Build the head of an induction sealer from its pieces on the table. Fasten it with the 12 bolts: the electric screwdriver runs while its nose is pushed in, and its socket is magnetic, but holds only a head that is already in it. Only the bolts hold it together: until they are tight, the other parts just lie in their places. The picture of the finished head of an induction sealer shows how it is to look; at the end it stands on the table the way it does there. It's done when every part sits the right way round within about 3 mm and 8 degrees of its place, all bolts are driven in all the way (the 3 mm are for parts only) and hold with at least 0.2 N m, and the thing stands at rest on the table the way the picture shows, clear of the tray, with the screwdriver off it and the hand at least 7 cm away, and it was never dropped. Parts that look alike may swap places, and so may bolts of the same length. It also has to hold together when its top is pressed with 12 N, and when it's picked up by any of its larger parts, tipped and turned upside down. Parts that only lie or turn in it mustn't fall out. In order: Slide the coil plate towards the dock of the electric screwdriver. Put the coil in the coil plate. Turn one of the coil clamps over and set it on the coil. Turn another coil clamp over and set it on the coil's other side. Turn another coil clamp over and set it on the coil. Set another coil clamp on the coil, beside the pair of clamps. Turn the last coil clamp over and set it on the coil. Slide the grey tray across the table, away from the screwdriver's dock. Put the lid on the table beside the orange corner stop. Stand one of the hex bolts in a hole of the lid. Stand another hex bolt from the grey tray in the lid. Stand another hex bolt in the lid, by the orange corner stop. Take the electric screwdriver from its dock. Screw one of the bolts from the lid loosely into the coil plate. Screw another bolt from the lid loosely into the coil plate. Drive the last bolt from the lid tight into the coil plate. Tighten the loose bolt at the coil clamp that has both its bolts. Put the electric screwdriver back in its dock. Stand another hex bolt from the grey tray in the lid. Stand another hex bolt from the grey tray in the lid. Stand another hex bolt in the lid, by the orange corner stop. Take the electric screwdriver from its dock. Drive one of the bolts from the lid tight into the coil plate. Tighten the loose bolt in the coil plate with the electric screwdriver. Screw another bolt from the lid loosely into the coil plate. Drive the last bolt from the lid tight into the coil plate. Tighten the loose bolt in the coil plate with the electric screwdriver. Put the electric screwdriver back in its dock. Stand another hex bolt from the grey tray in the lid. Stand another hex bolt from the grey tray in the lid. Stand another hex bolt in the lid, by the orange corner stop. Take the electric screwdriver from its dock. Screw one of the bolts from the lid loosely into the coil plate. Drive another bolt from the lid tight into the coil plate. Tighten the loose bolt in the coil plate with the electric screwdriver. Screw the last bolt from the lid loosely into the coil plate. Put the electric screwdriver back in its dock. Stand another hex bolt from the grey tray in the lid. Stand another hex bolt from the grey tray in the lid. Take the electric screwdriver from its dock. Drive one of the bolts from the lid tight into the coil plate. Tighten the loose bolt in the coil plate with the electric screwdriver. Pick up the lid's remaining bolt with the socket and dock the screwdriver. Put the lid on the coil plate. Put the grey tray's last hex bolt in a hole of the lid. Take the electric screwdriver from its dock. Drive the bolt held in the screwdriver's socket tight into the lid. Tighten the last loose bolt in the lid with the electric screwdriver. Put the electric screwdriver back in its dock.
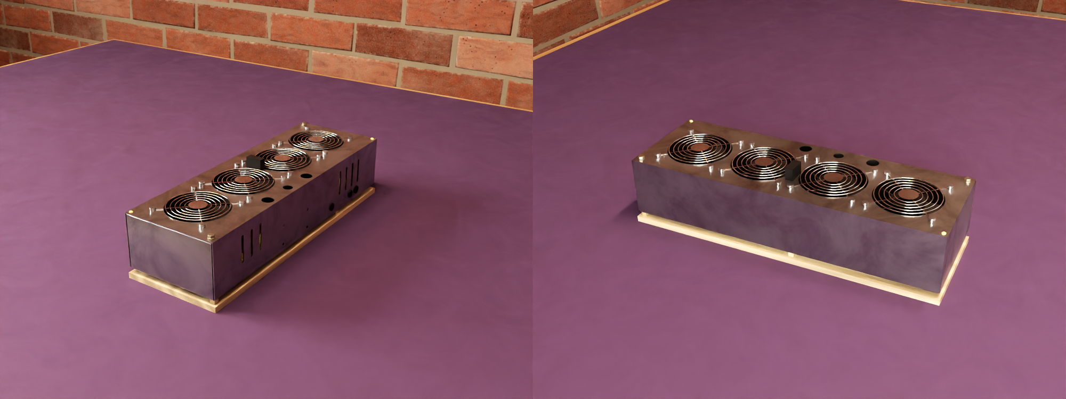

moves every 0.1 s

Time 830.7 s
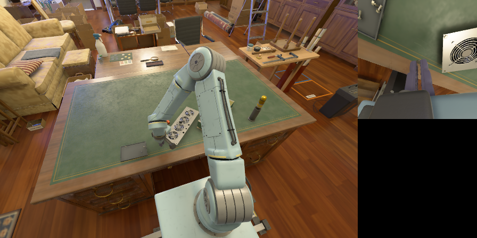C550 R476679356498600502549499587006e520561359

R550498509504500507500
R548501504504500508500
R540502500504500507500
R529502499503500505500
R518501500502500503500
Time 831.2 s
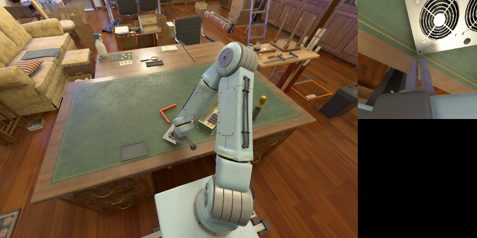C550 R497679358486599508549500587006e542557357

R507500500
hold
hold
hold
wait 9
R498502502
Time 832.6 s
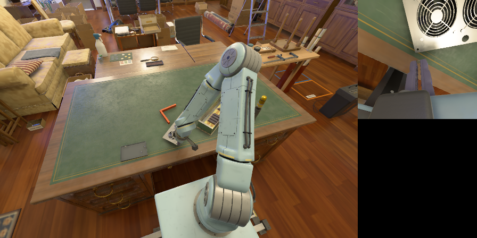C550 R498679358486599509549500587006e545558357

R496503504
R493506505
R491507505
R493507504
R496504502
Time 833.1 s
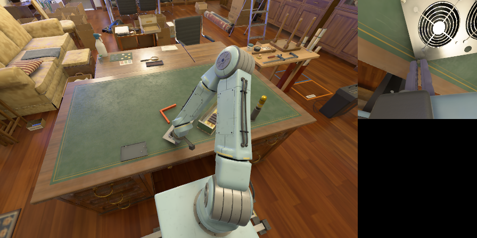C550 R494682360486599508549500587006e542561360

R499502501
R500502501
hold
R500501500
R499501500
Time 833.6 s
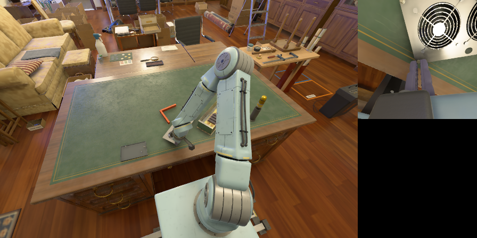C550 R494683360486599508549500587006e542562361

R499501500
R500501500
hold
R500501499
hold
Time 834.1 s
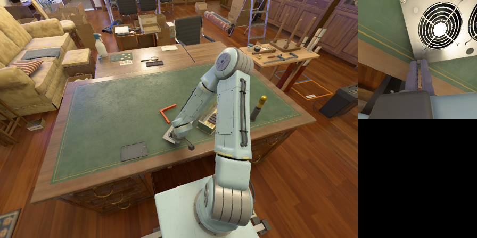C550 R494684360486599509549500587006e542563361

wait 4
R500501501
hold
R500501500
R500500499500499500515
R500500499500499500506
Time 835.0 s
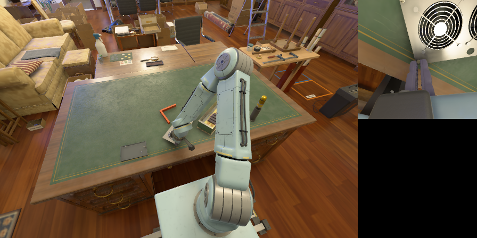C550 R494684360486599508549500587007e542563361

hold
hold
hold
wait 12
R500496500
R501493499
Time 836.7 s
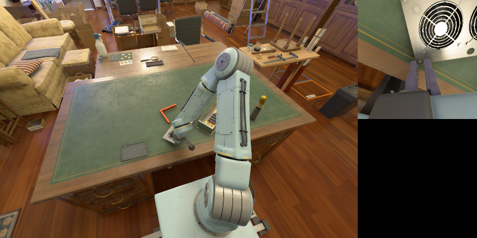C550 R494683360486599508548500587012e542562361

R500490499
R498489499499498499500
R493491497498491496500
R488495495497485494500
R484499494497480491500e465494496
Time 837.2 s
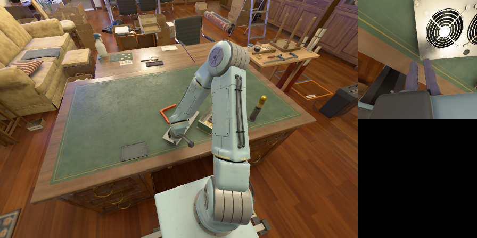C550 R492679359490599504538500593012e532555356

R484501493497478490500
R483502491497476489500
R481502490499472486500
R478502490500469485500
R476502493502468485500
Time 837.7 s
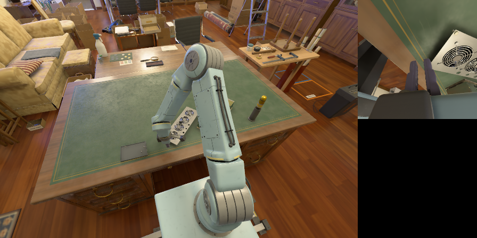C550 R483680354510599501496500600012e514557355

R477503494504468485500
R476504493505468485500
R475504493507469486500e450508483
R475503493509468488500
R476502494510469489500
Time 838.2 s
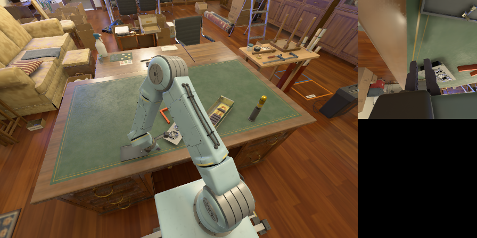C550 R468682350531592526435500576012e487561347

R474502495512469490500
R472502495513469491500
R472502493514468493500
R473503493514469495500e464511469
R473504494513471497500
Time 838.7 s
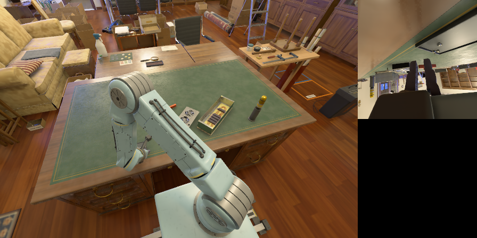C550 R455682348520578559405500532012e464566329

R475503495512475498500
R482501495509481499500
R490500497506488500500
R496500499
hold
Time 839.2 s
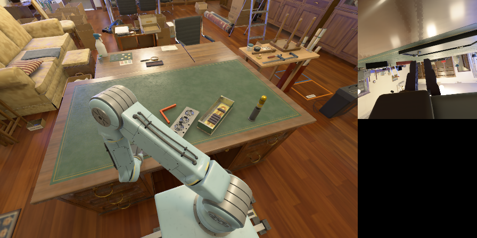C550 R445683345498566575400500497012e455569320

R500501500500500500500
hold
hold
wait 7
R500500501
R500503504
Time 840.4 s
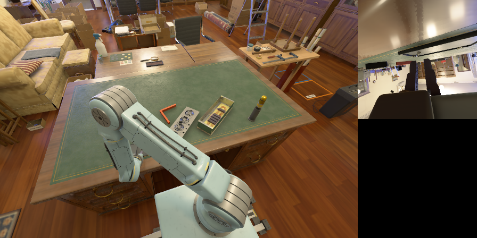C550 R445684346498566575400500497012e455570320

R500507507
R499510511
R499510512
R499507509
R499503505
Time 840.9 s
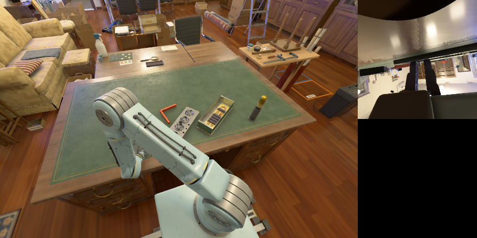C550 R445688350498566575400500497012e455574323

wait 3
R500500500
hold
R500501499
R499502499
R499503499
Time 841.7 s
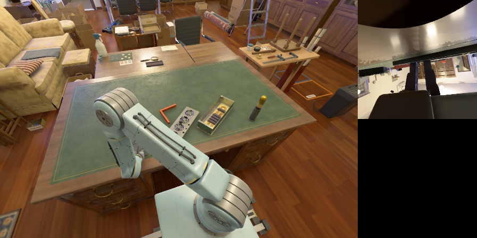C550 R444688351498566575400500497011e454574324

R500500500
hold
hold
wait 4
R499500499
R498499499500499500488
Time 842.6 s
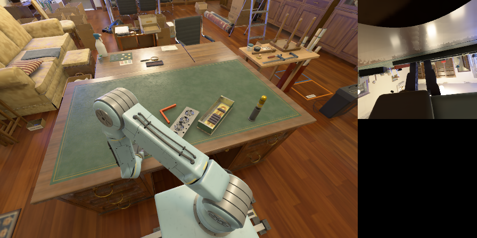C550 R444688350498566575400500496012e455574323

hold
R499500500500500500500
hold
hold
R500500500
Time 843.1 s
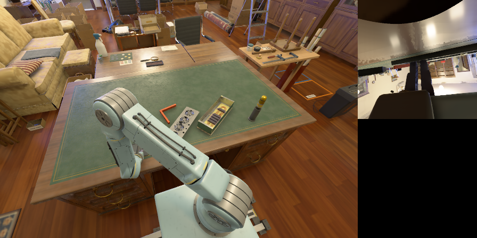C550 R444688350497566575400500496005e454574323

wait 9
R500497500
R500493500
R503485502499502500500
R508478507497504500500
R516477516494509500500
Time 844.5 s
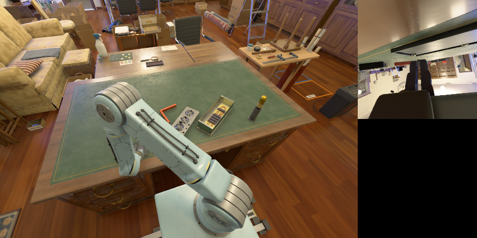C550 R445682352499568574400500499005e459567324

R524480525491514500500
R530488533489517501500
R535494536488519503500
R537499537488520504500
R536501536488520504500
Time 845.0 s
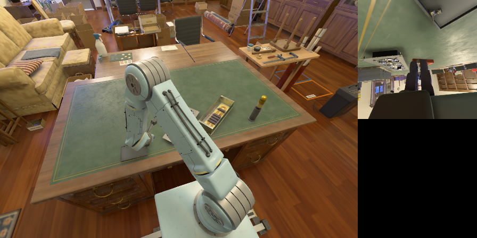C550 R462676369518581556405500531005e479558337

R535501536488520505500e543498530
R535500536488521506500
R535500538489521507500
R533501539489520508500
R532501539490521509500
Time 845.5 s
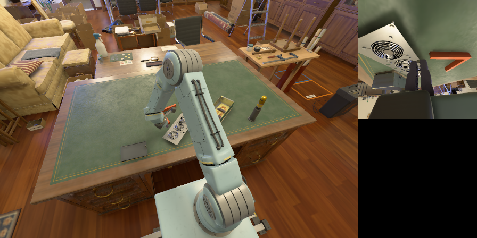C550 R481677389524593527424501565005e503559353

R530502537491521510500
R531503537492521510500
R532504537492520511500e552522521
R531503538493520512500
R531502538494521512500
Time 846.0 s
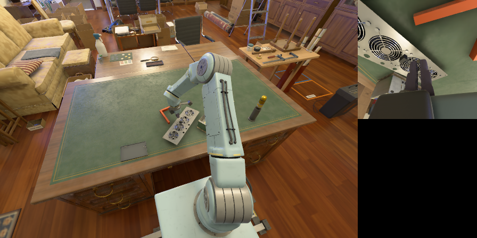C550 R497678409511599504454501589005e530569365

R530500537496520512500
R530499537497520512500
R528500538497520512500
R526502537498518511500
R521503529499514509500
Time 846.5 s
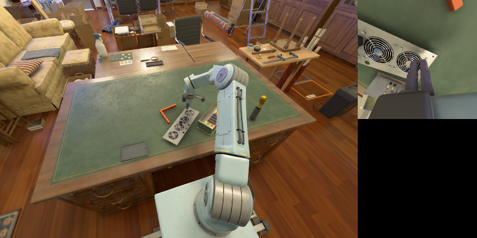C550 R512679430489599497490502599005e549583370

R514502519500509506500
R507502510501505503500
hold
hold
hold
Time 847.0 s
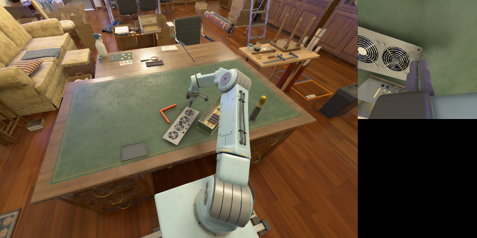C550 R516679435483599499499501600005e552587371

hold
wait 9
R497501501
R494502501
R491504500
R491506500
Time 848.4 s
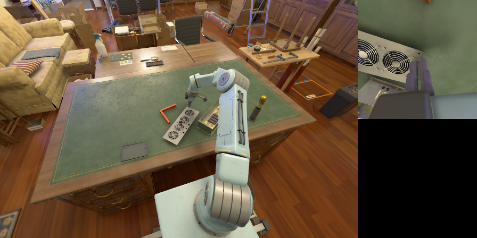C550 R514680435483599499499501600005e551588371

R494505501
R498504501
hold
R500503499
R499502499
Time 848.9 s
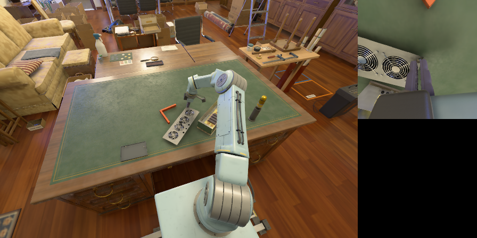C550 R512682435483599499499501600005e550590372

R499502500
hold
R500501501
hold
R501501500
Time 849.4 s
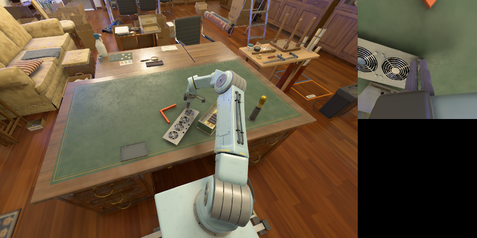C550 R512683436483599499499501600005e549590372

hold
hold
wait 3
R500500501
R500501501
R501501501
